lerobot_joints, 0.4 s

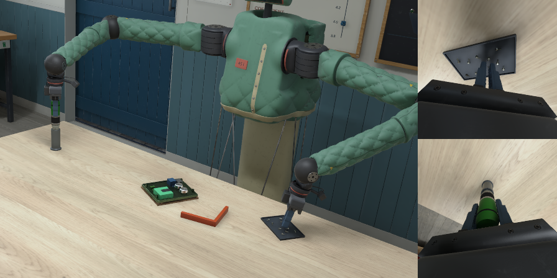R joints 86 79 -97 100 87 -79 61, 683 -626 171, 0 -1 -100, 64 77 -1, 37. L joints 80 78 -110 116 79 -53 -23, 594 456 28, 10 -18 -98, 88 47 0, 7. Torso joints 705. Base. Camera 2083 1066 898, -79 -51 -35, -57 82 9
{"right_j1.pos": 85.7, "right_j2.pos": 79.3, "right_j3.pos": -97.0, "right_j4.pos": 100.2, "right_j5.pos": 86.8, "right_j6.pos": -78.9, "right_j7.pos": 61.3, "right_grip.pos": 33, "left_j1.pos": 80.2, "left_j2.pos": 78.4, "left_j3.pos": -110.0, "left_j4.pos": 116.2, "left_j5.pos": 78.6, "left_j6.pos": -53.2, "left_j7.pos": -22.6, "left_grip.pos": 7, "t1.pos": 705.2, "forward.pos": 0.0, "left.pos": 0.0, "turn_left.pos": 0.0}

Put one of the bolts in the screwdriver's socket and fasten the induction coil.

{"right_j1.pos": 85.7, "right_j2.pos": 79.3, "right_j3.pos": -96.9, "right_j4.pos": 100.1, "right_j5.pos": 87.1, "right_j6.pos": -78.9, "right_j7.pos": 61.2, "right_grip.pos": 24, "left_j1.pos": 79.9, "left_j2.pos": 78.3, "left_j3.pos": -110.1, "left_j4.pos": 116.0, "left_j5.pos": 78.4, "left_j6.pos": -52.9, "left_j7.pos": -22.6, "left_grip.pos": 8, "t1.pos": 705.2, "forward.pos": 0.0, "left.pos": 0.0, "turn_left.pos": 0.0}
